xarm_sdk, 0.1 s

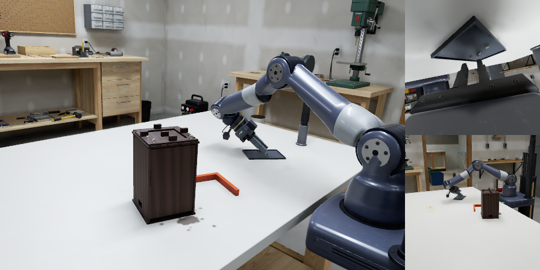R 517 -192 34, -72 -34 -61, 43 -90 0, 23. Base. Camera -118 867 436, 64 -71 -29, -73 -68 6
arm.set_servo_cartesian([517.1, -192.0, 34.0, -179.8, 52.4, 25.4])
arm.set_gripper_position(180)
base.move(0.0, 0.0, 0.0)

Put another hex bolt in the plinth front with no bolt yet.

arm.set_servo_cartesian([518.2, -190.9, 29.3, -180.4, 52.1, 25.4])
arm.set_gripper_position(84)
base.move(0.1, 0.1, 0.0)
